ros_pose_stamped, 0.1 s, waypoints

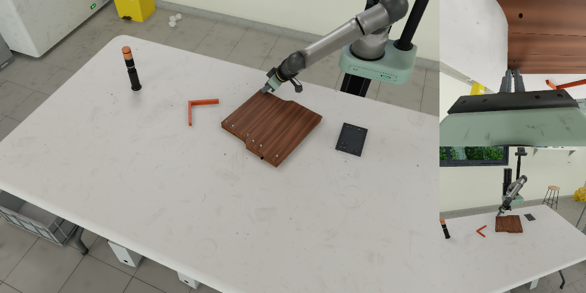R 507 -345 808, -7 -54 -84, 99 -14 0, 6. Base. Camera 1635 2 1849, -56 -29 -77, -42 91 -3
pose: {position: {x: 0.5069, y: -0.3447, z: 0.8082}, orientation: {x: 0.723, y: 0.631, z: -0.212, w: 0.185}}
gripper: {position: 0.0060}
base: {forward: 0.0000, left: 0.0000, turn_left: 0.000}

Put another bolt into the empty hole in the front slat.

pose: {position: {x: 0.5070, y: -0.3442, z: 0.8070}, orientation: {x: 0.723, y: 0.631, z: -0.213, w: 0.185}}
gripper: {position: 0.0000}
base: {forward: 0.0000, left: 0.0001, turn_left: 0.000}
